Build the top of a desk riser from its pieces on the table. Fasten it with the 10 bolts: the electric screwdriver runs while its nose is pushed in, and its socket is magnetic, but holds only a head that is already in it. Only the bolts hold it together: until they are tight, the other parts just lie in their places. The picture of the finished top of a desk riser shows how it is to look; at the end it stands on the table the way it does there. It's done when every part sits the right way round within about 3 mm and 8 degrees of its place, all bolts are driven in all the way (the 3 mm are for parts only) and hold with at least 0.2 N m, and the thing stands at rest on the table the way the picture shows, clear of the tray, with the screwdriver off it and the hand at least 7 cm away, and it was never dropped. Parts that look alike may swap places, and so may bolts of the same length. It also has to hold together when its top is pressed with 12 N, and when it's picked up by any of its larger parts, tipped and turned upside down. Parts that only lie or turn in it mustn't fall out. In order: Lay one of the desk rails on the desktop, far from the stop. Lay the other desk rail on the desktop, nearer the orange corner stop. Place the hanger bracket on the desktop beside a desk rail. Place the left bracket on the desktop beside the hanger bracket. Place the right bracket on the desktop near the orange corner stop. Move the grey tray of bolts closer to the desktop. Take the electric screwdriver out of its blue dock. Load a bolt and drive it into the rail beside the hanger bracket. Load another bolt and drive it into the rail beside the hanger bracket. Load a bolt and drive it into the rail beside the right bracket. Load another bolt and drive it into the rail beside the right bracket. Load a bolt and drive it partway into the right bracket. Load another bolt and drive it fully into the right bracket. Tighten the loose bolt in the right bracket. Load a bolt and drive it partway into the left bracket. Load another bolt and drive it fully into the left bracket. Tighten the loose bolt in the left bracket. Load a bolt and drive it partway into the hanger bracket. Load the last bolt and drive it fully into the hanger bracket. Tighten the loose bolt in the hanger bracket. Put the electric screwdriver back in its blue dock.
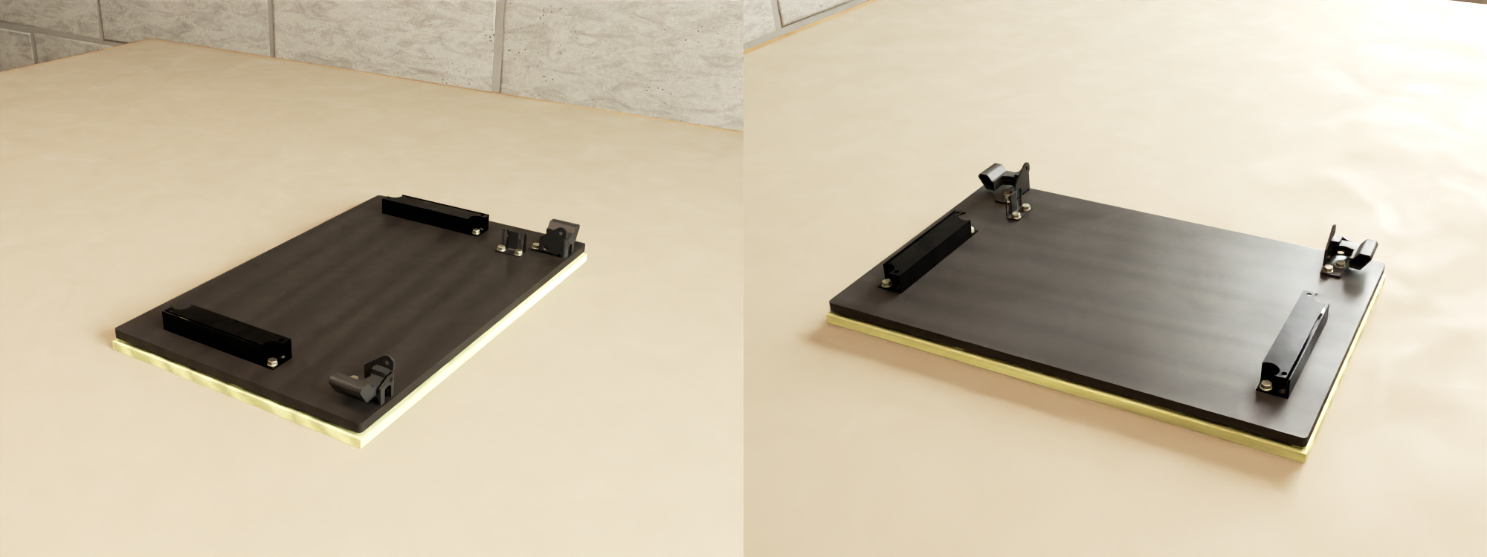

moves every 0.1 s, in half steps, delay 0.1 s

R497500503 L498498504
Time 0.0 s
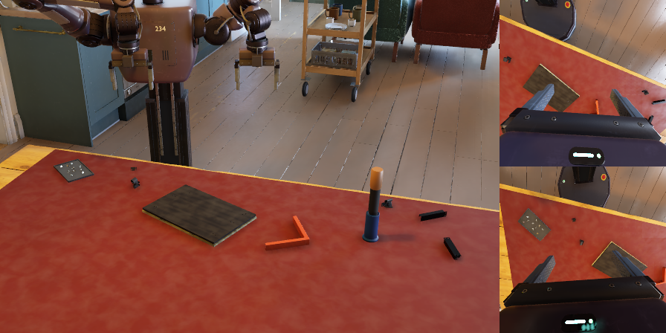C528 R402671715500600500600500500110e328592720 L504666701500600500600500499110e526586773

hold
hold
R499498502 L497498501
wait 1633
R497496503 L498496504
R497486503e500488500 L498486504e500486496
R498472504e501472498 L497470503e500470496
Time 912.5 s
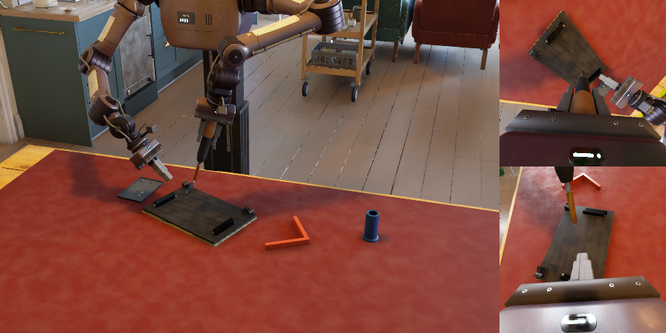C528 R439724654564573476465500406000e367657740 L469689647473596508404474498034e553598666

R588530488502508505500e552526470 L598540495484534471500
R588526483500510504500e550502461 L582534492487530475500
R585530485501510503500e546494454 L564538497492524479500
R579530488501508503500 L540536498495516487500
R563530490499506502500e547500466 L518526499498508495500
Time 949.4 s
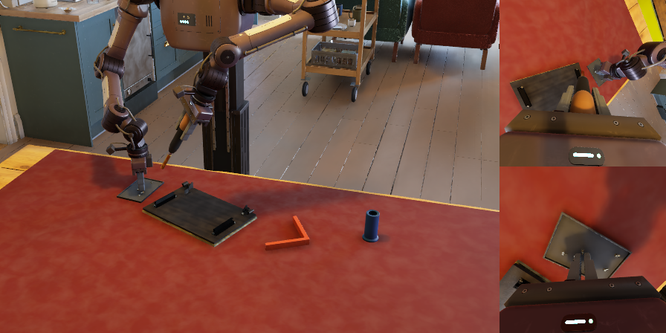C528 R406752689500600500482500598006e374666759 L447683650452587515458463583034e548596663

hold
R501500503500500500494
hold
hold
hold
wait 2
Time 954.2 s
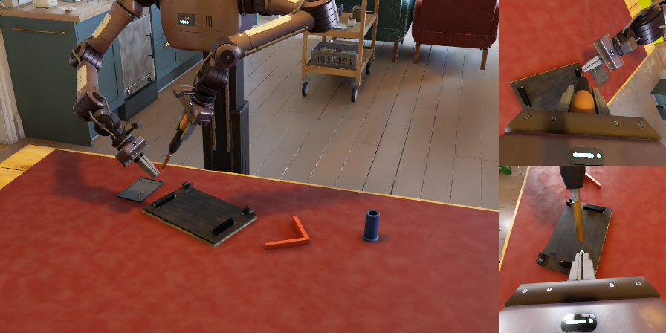C528 R426722657567572479470500405002e361654741 L447683650452587515458463583034e548596663

hold
hold
hold
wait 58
L498500504
L496504505
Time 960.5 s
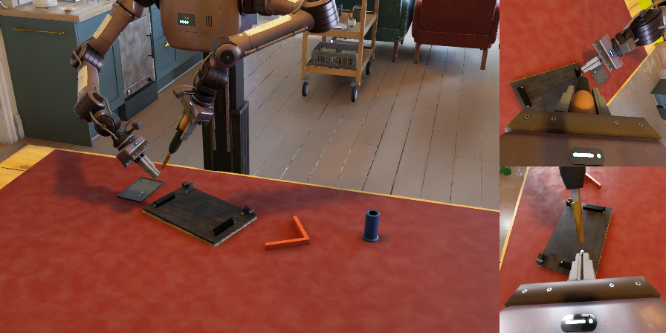C528 R426722657567572479470500405002e361654741 L447683650452587515458463583034e548596663

L493510506
L491514505
L493512506
R501496503 L496506505
R501496503
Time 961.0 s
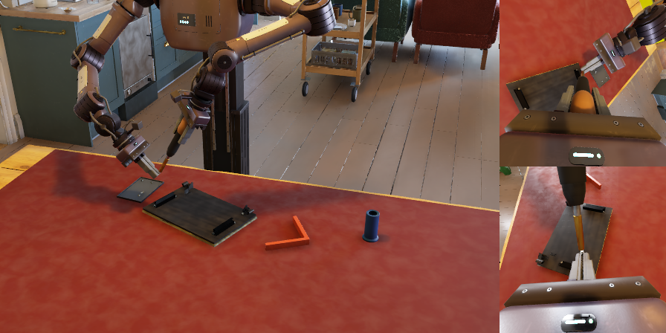C528 R426721657567572479470500405002e361654741 L445686650452587515458463583034e546598662

L499498502
hold
hold
hold
hold
hold
hold
hold
L501496503
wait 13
L498498504
hold
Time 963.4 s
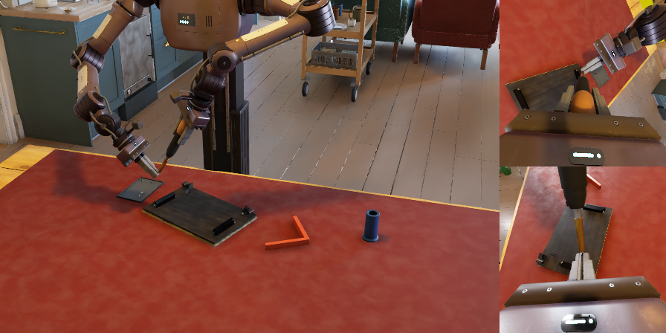C528 R426721657567572479470500405002e361654741 L445686650452587515458463583034e545598662

L498500504
L498500504502498501500
L499500502504492500500
L501498503510482498500
L501496503515472496500
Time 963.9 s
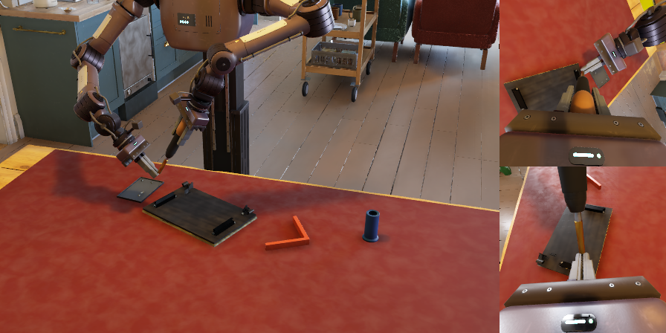C528 R426721657567572479470500405002e361654741 L444687651452587515456462581034e545599661

L501496503519464495500
L501496503520462494500
L501496503520462494500
L501498503519462495500e496504498
Re505500493 L499498502519462495500
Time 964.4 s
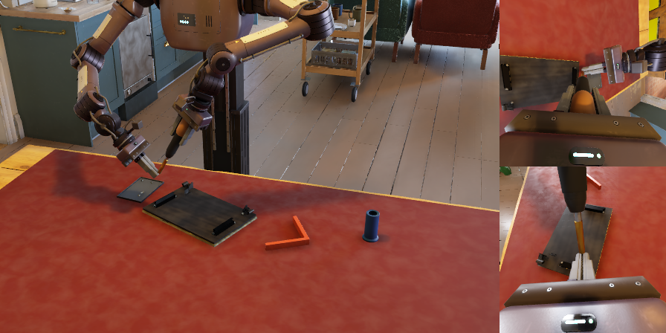C528 R426721657567572479470500405001e361654741 L444687651452587514431453555034e545601662

L501498503520462494500e494506498
Re500510496 L501498503522464494500
L500494500519464495500e496504498
Re501506494 L500498504520462494500
L499494502520462494500e496504498
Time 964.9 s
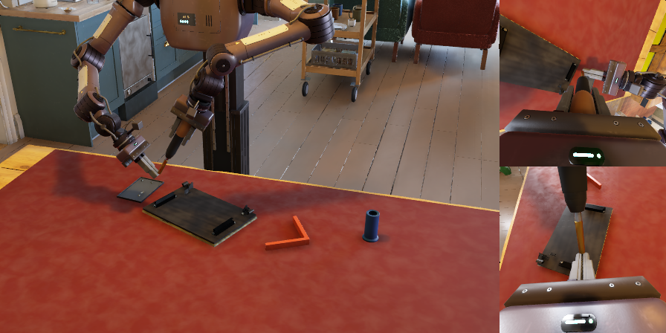C528 R426721657566572479470500405002e361653741 L444687651453587514414451513034e546604662

L501500503521462496500
L499496502519462495500
L501498503520462494500
L501498503520464494500
L501498503514474497500
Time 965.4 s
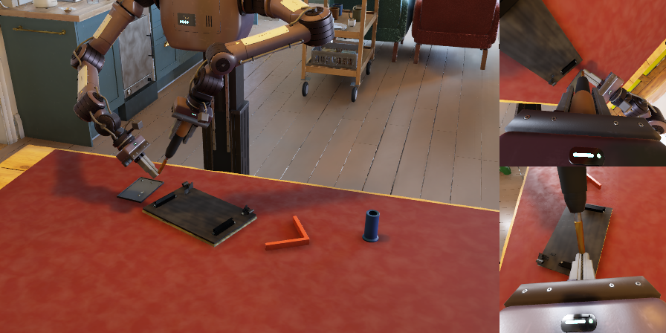C528 R426721657566572479470500405002e361654741 L444687651453587514413457476034e546606662

L501498503507488499500
L499498502497502501500
L498498504492514503500
L500498504492512503500
hold
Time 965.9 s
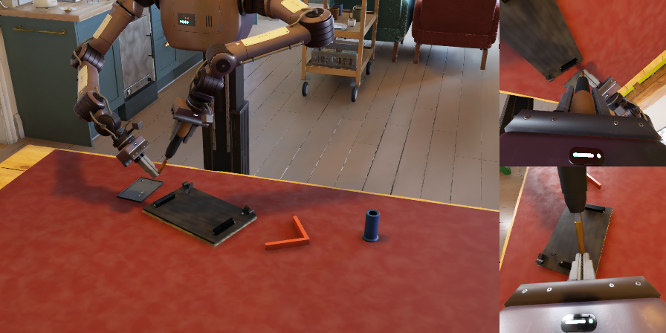C528 R426721657566572479470500405002e361654741 L445688651453587514415459468034e546606662

hold
hold
hold
L499498502
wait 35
R501500503498498499515
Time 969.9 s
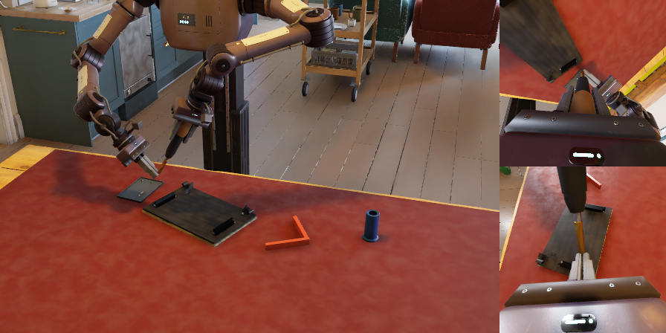C528 R426721657566572479470500405002e361654741 L445688651453587514414458470034e546606662

R501500503498498499514
R501498503500500500500
R501498503
hold
hold
hold
